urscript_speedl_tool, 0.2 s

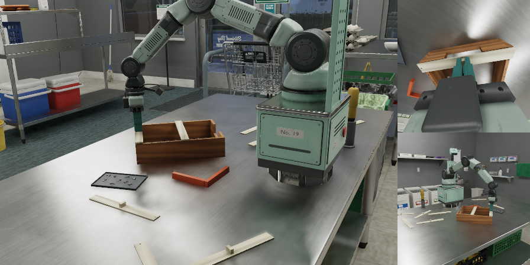R -232 416 1347, 0 100 1, -16 -1 99, 7. Camera 513, -1 31 95, 100 3 0

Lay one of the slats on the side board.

speedl(in_tool([0.002, 0.000, 0.012, 0.00, 0.00, 0.04]), a=5)
rq_move(254)
